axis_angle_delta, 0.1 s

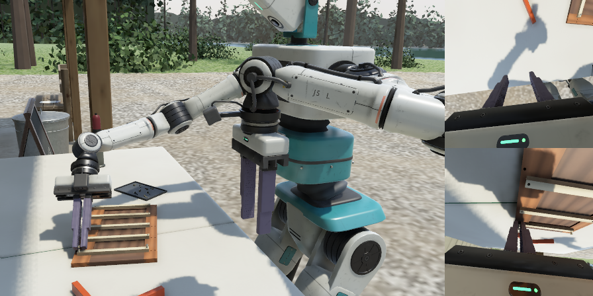R 636 34 791, 15 69 -71, -97 22 1, 6. L 340 330 938, 0 0 -100, 0 -100 0, 56. Base. Camera 656 948 1257, -36 -90 -26, -93 37 2

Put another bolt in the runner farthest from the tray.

right position: 0.0 0.0 -0.1; gripper: 2.1
left position: 0.0 0.0 0.0
